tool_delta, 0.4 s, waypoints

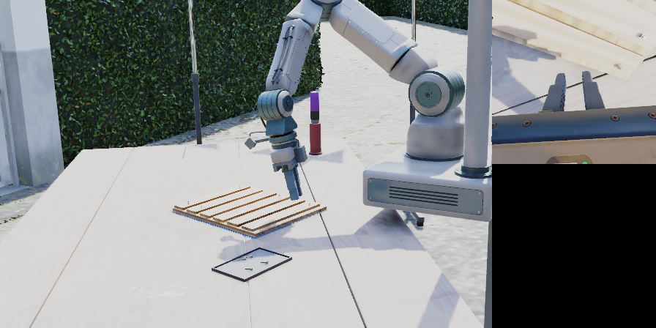R 100 503 1637, 19 98 -6, 32 0 95, 21. Base. Camera 574, -1 25 97, 100 4 0

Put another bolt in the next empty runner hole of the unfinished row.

R502366496500552510497 B500500500
